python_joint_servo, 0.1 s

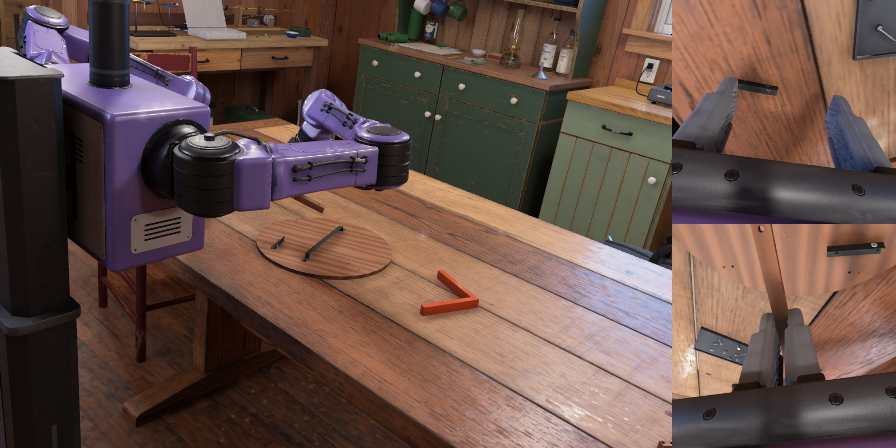R joints 93 22 86 89 -54 -82 -34, 506 42 121, -2 36 -93, -85 -49 -17, 10. L joints 139 69 31 128 -60 -84 -45, 396 286 73, 0 -1 -100, 88 -48 0, 75. Torso joints 658. Base. Camera -474 -987 639, 69 62 -38, 70 -71 12
right.servo_j([1.628, 0.382, 1.505, 1.546, -0.935, -1.429, -0.592])
right.gripper.move(0.010)
left.servo_j([2.424, 1.202, 0.548, 2.229, -1.041, -1.469, -0.782])
left.gripper.move(0.075)
torso.move(0.658)
base.move(0.000, 0.000, 0.000)

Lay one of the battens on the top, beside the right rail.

right.servo_j([1.591, 0.309, 1.535, 1.494, -0.969, -1.555, -0.869])
right.gripper.move(0.000)
left.servo_j([2.425, 1.201, 0.551, 2.229, -1.037, -1.476, -0.779])
torso.move(0.657)
